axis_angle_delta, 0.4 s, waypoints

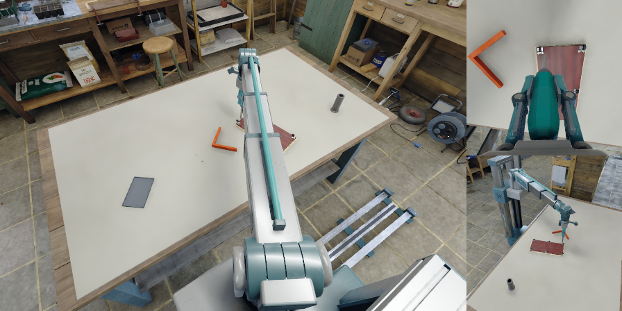R 754 -397 176, 5 2 -100, 25 -97 -1, 28. Base. Camera 18 130 902, 51 -33 -79, -54 -84 0

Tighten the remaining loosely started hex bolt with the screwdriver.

position: -0.1 0.5 -1.9; rotation: 0.53 0.85 -0.01 0.5; gripper: 0.0
